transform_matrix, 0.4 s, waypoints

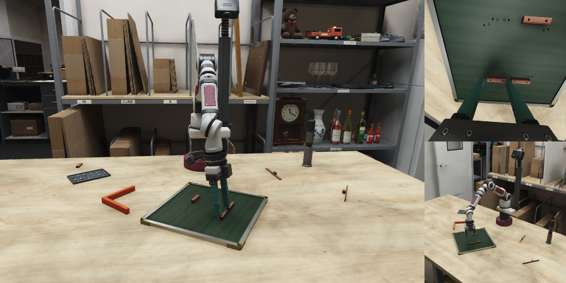R 493 14 801, 10 15 -98, -84 54 0, 50. Camera 1264 -126 1212, -96 13 -25, 13 99 2
matrix: -0.533 -0.840 0.099 0.493 -0.828 0.542 0.146 0.014 -0.176 -0.004 -0.984 0.801; gripper: 0.050

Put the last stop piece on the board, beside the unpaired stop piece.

matrix: -0.815 -0.566 0.127 0.450 -0.556 0.825 0.104 -0.083 -0.164 0.014 -0.986 0.829
